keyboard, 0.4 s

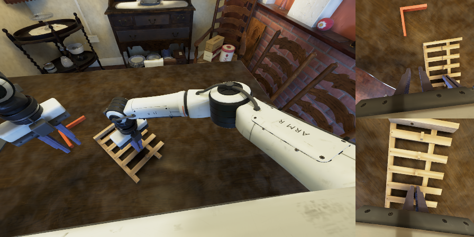R -175 556 261, -2 100 1, 63 0 77, 7. L -369 424 209, 0 100 0, 63 0 77, 28. Base. Head -7 53. Camera 593, 0 80 61, 100 0 0

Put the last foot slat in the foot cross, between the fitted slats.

R> a1 f4 s1 k1 l1 x7
